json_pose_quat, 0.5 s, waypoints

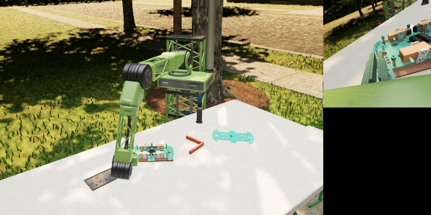R 749 -56 787, -93 -30 -24, -30 95 -3, 6. Base. Camera 1867 608 1641, -84 -35 -41, -38 93 -2
{"arm": {"position": [0.749, -0.056, 0.787], "rotation": [0.608, 0.108, -0.780, 0.105], "gripper": 0.006}, "base": [0.000, 0.000, 0.000]}

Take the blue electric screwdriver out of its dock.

{"arm": {"position": [0.749, -0.055, 0.787], "rotation": [0.607, 0.111, -0.779, 0.108], "gripper": 0.021}}
